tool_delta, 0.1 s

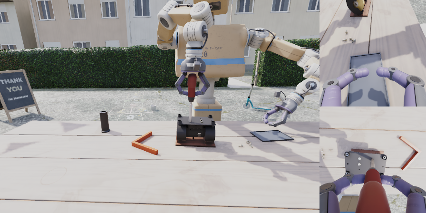R 122 153 653, -2 100 3, -100 -2 7, 23, tips 0 -21 128, 0 19 128. L 495 313 734, -69 72 -5, -2 5 100, 13, tips 0 15 130, 0 -15 130. Base. Camera 366, -1 28 96, 100 2 0

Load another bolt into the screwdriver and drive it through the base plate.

R499500509500500500485t500514494i500479490 L500500500t500500499i500501500
